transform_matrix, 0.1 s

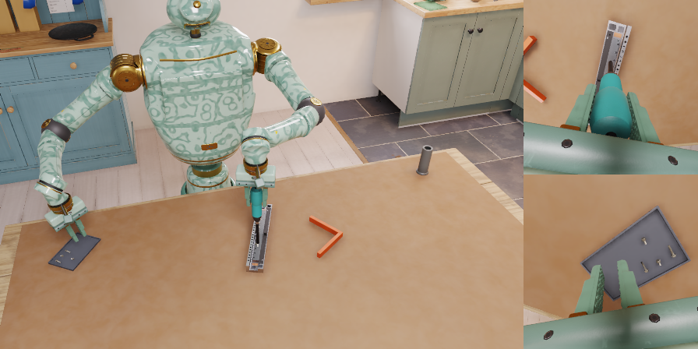R 372 -473 70, 0 14 -99, 51 -85 -12, 19. L 537 77 214, 0 0 -100, -35 -94 0, 37. Base. Camera 1577 -175 1108, -78 20 -60, 26 97 -1
right matrix: 0.860 0.510 -0.003 0.372 0.505 -0.852 0.138 -0.473 0.068 -0.120 -0.990 0.070; gripper: 0.019
left matrix: 0.938 -0.345 0.004 0.537 -0.345 -0.938 -0.001 0.077 0.004 0.000 -1.000 0.214; gripper: 0.037
base: 0.000 0.000 0.000

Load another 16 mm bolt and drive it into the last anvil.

right matrix: 0.692 0.722 0.000 0.372 0.721 -0.692 0.033 -0.503 0.024 -0.023 -0.999 0.064; gripper: 0.016
left matrix: 0.938 -0.345 0.005 0.537 -0.345 -0.938 -0.002 0.077 0.005 0.000 -1.000 0.215; gripper: 0.027
